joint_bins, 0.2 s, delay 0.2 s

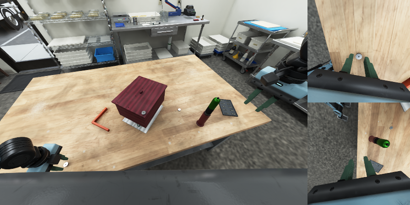R joints 150 73 -118 119 -76 93 -77, 400 -371 1061, 0 1 -100, 86 51 1, 30. L joints 97 94 -114 128 63 -59 132, 266 434 792, 1 0 -100, 100 0 1, 32. Torso joints 444. Base. Camera 169 -1 1353, 64 -1 -77, -1 -100 0

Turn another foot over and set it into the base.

128 128 128 128 128 128 128 70 126 124 127 125 128 129 129 75 128 128 128 128
